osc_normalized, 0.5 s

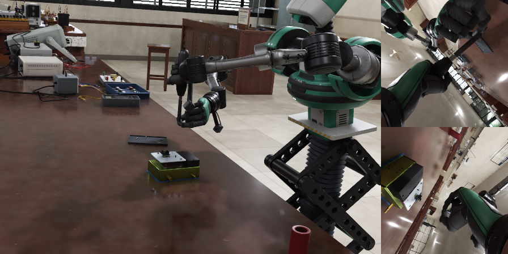R 595 48 161, 97 1 -24, 0 100 2, 0, tips 18 40 106, 19 53 108, 7 45 64, -10 42 58, -22 41 52. L 623 -5 302, 51 -85 -10, 85 49 19, 0, tips 36 -63 103, 20 -36 70, 5 -35 70, -9 -30 67, -21 -29 65. Base. Camera 1105 1400 540, -37 -89 -26, -93 36 8

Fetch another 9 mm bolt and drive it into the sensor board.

[0.001, 0.010, 0.007, 0.000, 0.005, 0.231, 1.00, 0.000, 0.000, 0.000, 0.000, 0.000, 0.000, 0.000, 0.000, 0.000, 0.000, 0.000, 0.000, 0.000, 0.000, 0.000, 0.000, 0.000, 0.000, 0.000, 0.000, 0.000, 1.00, 0.000, 0.000, 0.000, 0.000, 0.000, 0.000, 0.000, 0.000, 0.000, 0.003, 0.001, 0.006, 0.000, 0.000, 0.000, 0.000, 0.000, 0.000]
